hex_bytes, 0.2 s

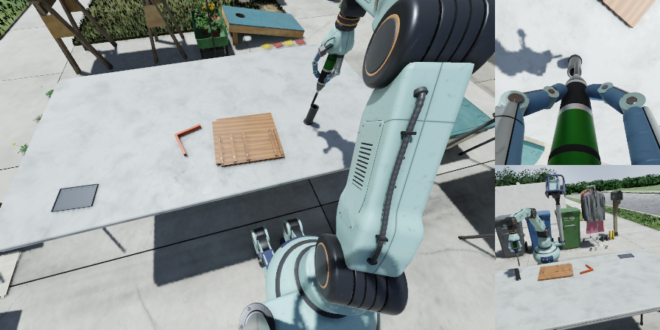R 286 385 585, 1 100 0, -23 0 97, 27, tips 0 -22 146, 17 10 147, -20 13 146. Base. Head -14 62. Camera 650, 0 88 47, 100 0 0

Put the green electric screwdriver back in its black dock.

70B8477FC7FB7F9804E94800800800800800800800800800800800800800800
